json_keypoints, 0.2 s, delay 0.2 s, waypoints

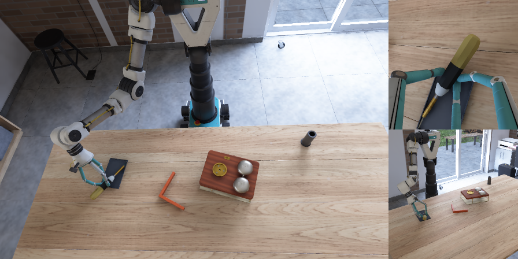R 655 -451 799, 44 33 -83, -28 -83 -48, 18, tips 0 -25 198, 4 10 195, -4 10 195. Base. Camera 951 65 1808, -49 -9 -86, -2 100 -9
{"arm": {"points": [602.6, -490.5, 898.7, 660.7, -434.9, 807.6, 650.1, -466.7, 789.4], "thumb": [0.0, -24.5, 198.3], "index": [3.8, 10.4, 195.0], "middle": [-3.5, 10.2, 195.0]}, "base": [0.0, 0.0, 0.000]}

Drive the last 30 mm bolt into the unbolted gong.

{"arm": {"points": [610.1, -469.5, 908.2, 661.0, -428.0, 806.0, 649.2, -461.9, 793.4], "thumb": [0.0, 7.8, 186.5], "index": [-16.5, -9.8, 182.2], "middle": [16.8, -9.8, 182.1]}, "base": [0.0, -0.7, 0.000]}
